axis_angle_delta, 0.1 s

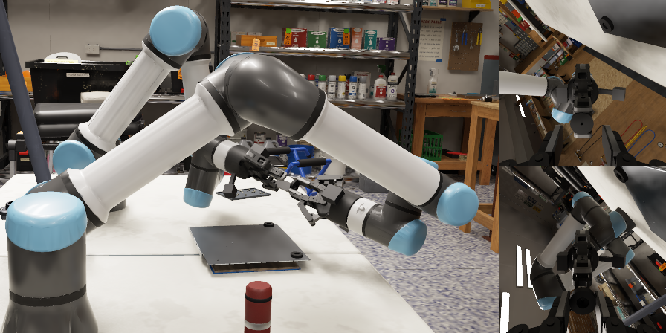R 551 -25 159, -63 76 17, -62 -36 -70, 26. L 509 25 171, 64 -75 -17, 46 55 -70, 40. Camera 232 -1391 485, 14 97 -19, 99 -13 4

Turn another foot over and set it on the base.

right position: -0.7 -1.4 -0.6; rotation: -0.75 -0.67 0.00 6.0; gripper: 1.6
left position: -0.5 3.6 0.0; rotation: 0.75 0.67 0.00 3.0
